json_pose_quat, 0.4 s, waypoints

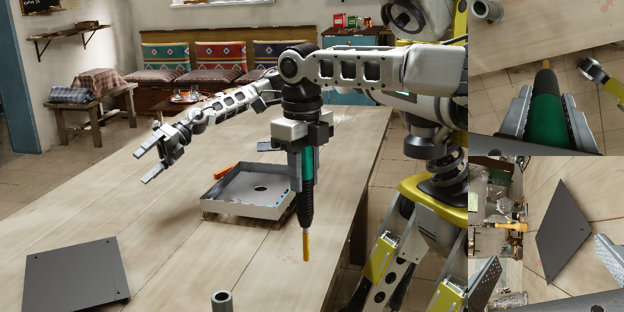R 611 -395 170, 86 35 -37, -16 -51 -85, 103. L 409 134 282, 0 0 -100, -93 -36 0, 31. Base. Camera 795 886 647, -31 -89 -34, -93 35 -7
{"right": {"position": [0.611, -0.395, 0.170], "rotation": [0.389, -0.770, 0.306, -0.404], "gripper": 0.103}, "left": {"position": [0.409, 0.134, 0.282], "rotation": [0.000, -0.826, 0.564, -0.002], "gripper": 0.031}, "base": [0.000, 0.000, 0.000]}

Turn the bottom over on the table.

{"right": {"position": [0.666, -0.331, 0.140], "rotation": [0.428, -0.631, 0.468, -0.447], "gripper": 0.110}, "left": {"position": [0.409, 0.134, 0.283], "gripper": 0.000}}
